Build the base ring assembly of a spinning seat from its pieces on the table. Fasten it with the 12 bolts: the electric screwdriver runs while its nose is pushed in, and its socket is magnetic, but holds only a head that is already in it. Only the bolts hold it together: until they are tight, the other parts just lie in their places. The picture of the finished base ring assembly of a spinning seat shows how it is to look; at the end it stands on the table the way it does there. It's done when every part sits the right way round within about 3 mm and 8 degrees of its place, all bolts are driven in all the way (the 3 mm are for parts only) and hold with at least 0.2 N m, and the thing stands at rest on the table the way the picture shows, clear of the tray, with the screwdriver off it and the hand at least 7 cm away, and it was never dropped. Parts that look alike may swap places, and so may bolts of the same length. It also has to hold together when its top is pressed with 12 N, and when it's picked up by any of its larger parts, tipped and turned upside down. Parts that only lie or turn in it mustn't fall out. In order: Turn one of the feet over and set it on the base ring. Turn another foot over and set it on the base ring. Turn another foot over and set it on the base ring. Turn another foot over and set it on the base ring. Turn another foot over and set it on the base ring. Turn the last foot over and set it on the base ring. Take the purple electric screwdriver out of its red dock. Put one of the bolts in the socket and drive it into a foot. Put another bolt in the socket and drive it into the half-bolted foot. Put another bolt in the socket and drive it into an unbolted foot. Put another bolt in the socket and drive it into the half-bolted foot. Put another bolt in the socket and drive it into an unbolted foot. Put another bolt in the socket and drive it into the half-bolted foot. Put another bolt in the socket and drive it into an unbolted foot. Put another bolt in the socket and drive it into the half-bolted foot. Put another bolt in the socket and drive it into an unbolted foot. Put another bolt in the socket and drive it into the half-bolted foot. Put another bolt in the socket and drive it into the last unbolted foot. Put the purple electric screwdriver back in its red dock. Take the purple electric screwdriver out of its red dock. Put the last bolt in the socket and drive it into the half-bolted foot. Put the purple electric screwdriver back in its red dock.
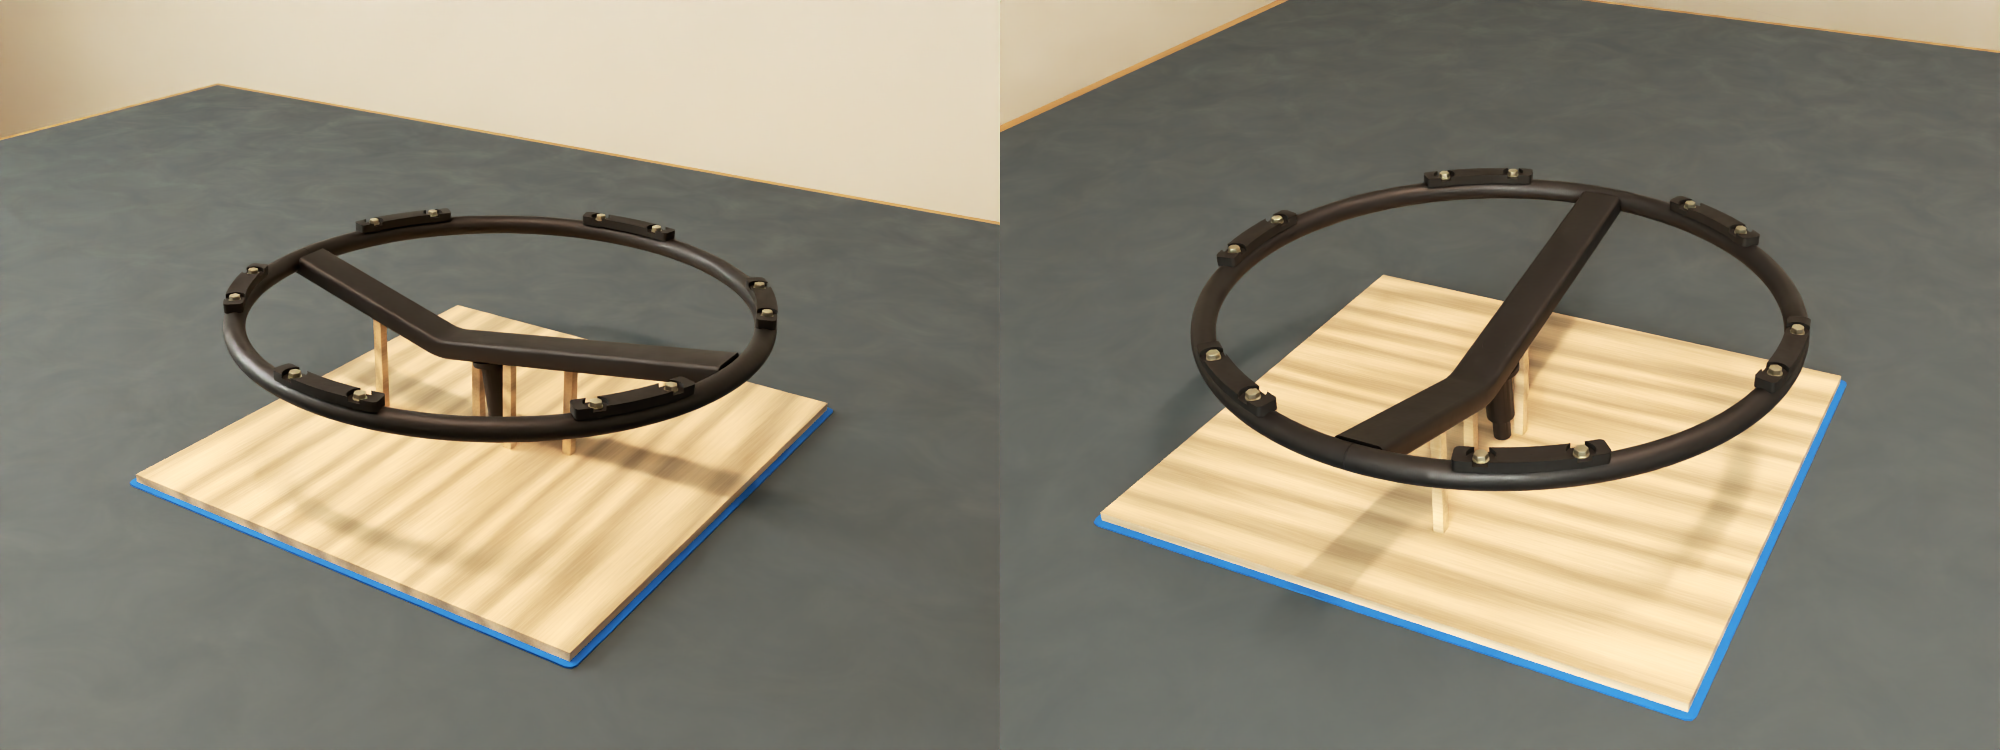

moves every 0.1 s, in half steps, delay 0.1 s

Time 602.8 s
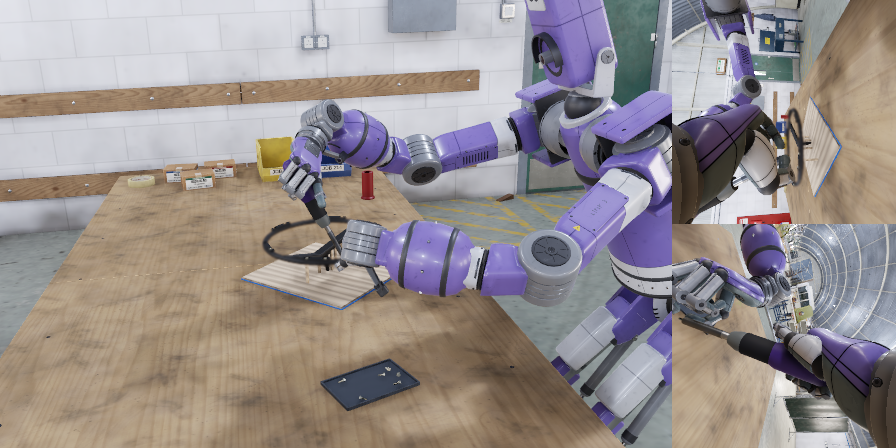C519 R471591549440572465530479407000t566595579i521540586m505532575r489525558e544591627 L500622552446559560438520424004t518467606i518439608m507457573r490459565e579602488

hold
hold
hold
hold
hold
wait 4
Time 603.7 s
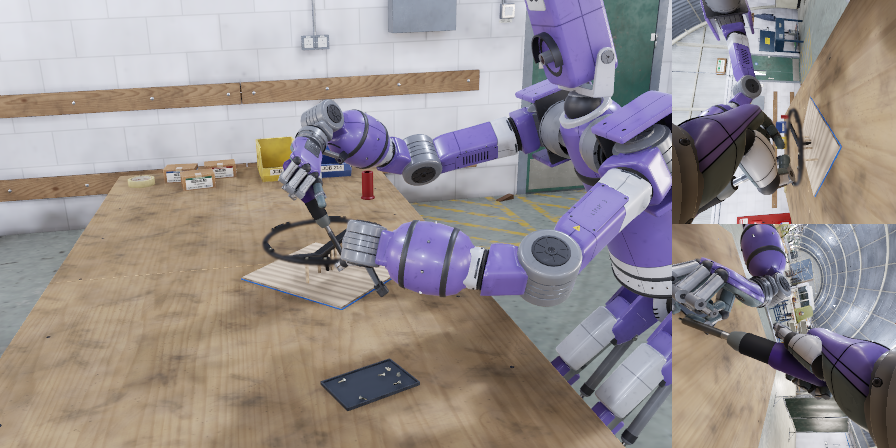C519 R471591549440572465530479407000t566595579i521540586m505532575r489525558e544591627 L500622552446559560438520424004t518467606i518439608m506456574r490459566e579602488

hold
hold
hold
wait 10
R500496500 L503498497
R497490500 L507496492
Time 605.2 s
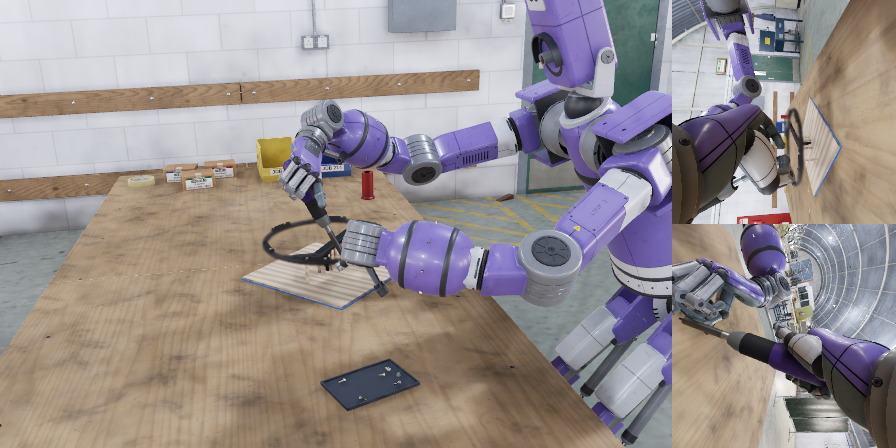C519 R471591549440572465530479407000t566595579i521540586m505532575r489525558e544591627 L500622552446559560438520424004t518467606i518439608m506456574r490459566e579602488

R493484502 L512494486
R489478504 L519492482500498497500
R487476512502502501500 L523492477497494492500i500501500
R483480528502506504500 L525498477493484481500
R477488554505510507500 L530506475487474467500
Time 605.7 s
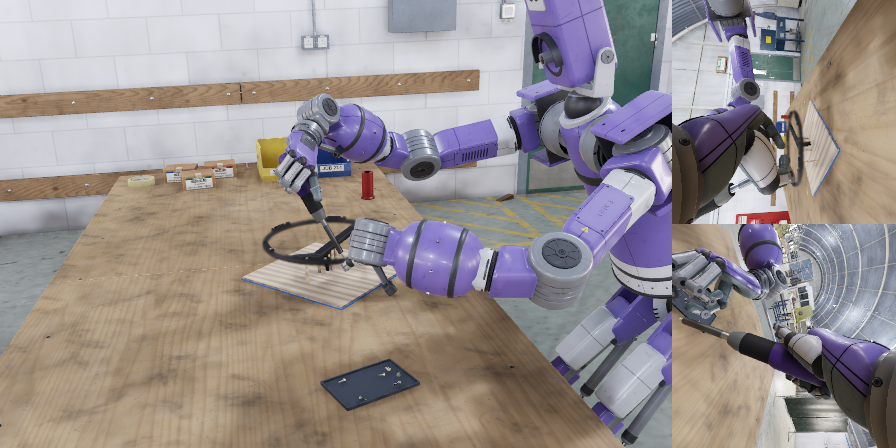C519 R468587551439571466529480407000t566595579i521540586m505532575r489525558e543587627 L504621547446562557441521422004t518467606i518439608m506456574r490459566e584602482

R469492574508514512500 L531514477483464456500
R465494589508518515500 L531518477480458447500
R463496593510520516500 L530522478481458446500e515464471
R462498595510520516500 L527524476481456446500
R462498595510520516500 L525524471481452449500
